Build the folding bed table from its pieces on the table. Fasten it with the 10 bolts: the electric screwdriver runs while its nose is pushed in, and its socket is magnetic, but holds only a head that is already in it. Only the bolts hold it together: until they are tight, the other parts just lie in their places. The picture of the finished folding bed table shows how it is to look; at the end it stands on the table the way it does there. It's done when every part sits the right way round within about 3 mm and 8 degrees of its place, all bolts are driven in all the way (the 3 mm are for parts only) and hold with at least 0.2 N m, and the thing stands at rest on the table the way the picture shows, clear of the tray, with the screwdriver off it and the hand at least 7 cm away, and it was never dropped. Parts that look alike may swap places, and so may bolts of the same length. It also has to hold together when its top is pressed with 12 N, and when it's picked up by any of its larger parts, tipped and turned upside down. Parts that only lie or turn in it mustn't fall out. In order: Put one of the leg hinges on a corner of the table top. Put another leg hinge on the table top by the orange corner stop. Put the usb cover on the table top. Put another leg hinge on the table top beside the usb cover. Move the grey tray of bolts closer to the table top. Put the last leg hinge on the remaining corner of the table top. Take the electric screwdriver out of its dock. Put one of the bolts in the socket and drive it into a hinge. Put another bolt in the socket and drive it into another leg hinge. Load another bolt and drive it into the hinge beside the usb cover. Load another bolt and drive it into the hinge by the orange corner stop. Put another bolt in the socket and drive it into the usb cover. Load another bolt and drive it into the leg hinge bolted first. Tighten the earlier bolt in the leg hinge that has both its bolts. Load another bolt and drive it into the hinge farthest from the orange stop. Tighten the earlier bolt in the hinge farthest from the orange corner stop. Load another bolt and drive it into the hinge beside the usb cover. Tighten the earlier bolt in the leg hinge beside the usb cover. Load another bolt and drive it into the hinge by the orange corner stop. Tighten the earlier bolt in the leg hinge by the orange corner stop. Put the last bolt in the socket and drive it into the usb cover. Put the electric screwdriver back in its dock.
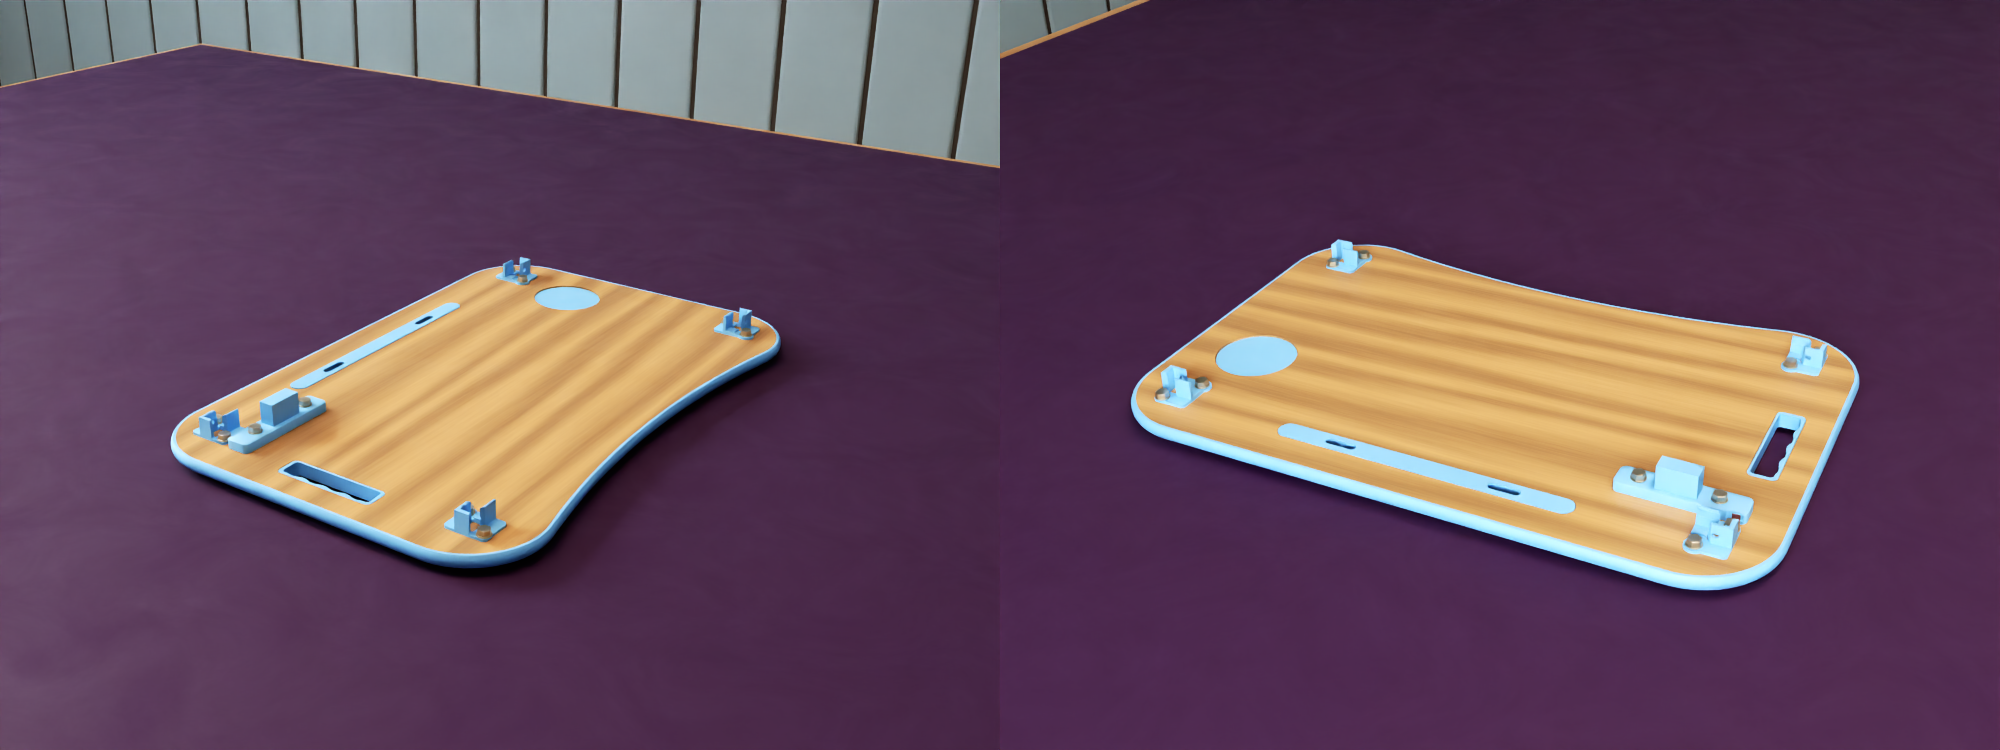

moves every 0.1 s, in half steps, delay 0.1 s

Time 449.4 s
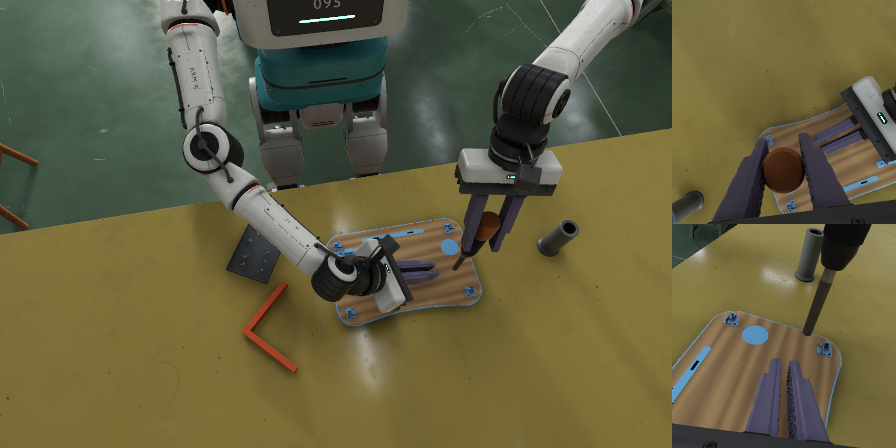C564 R553706324574561527539494408008e449651357 L563660319499593464400500503035e609600402

R405498526457468512500 L433484525502516500500
R399500526457464514500 L433484525500516500500
R399504526459460516500 L433484527500516500500
R399504526459458518500 L431482527500516502500
R397504526461456521500 L433482525500516502500
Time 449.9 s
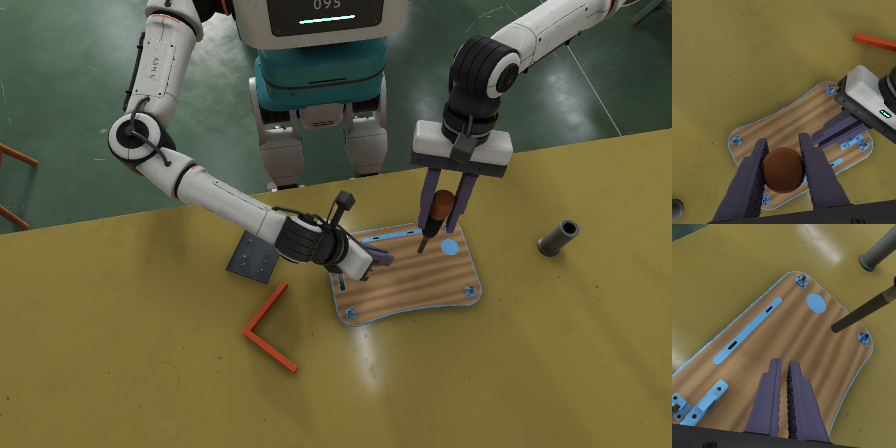C564 R528704331559579519565468431008e423641354 L544656326494593465402501518035e604596399

R397502526465456521500 L433484525500516500500
R395502524467454521500 L433484527500516500500
R395502524469452523500 L433484525500516500500
R395500524471452525500e451462518 L435482523500516500500e468482489
R395500526473452525500 L439484522500514502500
